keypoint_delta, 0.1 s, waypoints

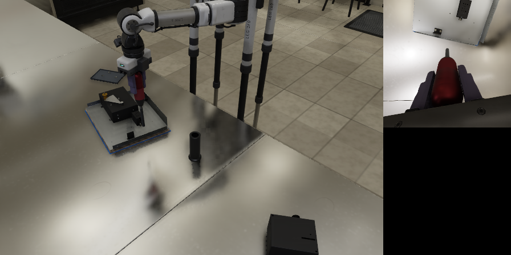R -180 598 924, 0 100 -1, 55 1 83, 35. Base. Camera 856, 0 64 77, 100 0 0

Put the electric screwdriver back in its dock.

R581474463518500529479499471 B500500500
